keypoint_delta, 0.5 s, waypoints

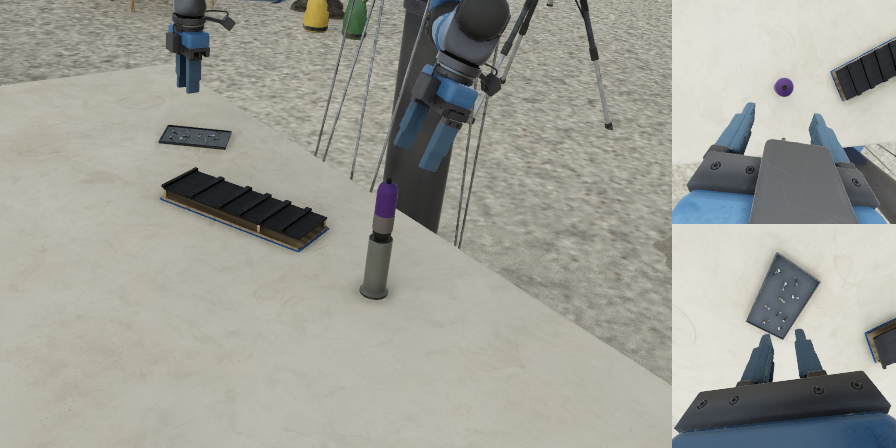R -264 603 1669, -1 100 0, 62 0 -78, 30. L 171 484 1137, -31 94 -13, -38 0 92, 75. Base. Camera 735, 5 48 88, 100 -9 0

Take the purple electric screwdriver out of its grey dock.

R502533501 L514529503 B500499500
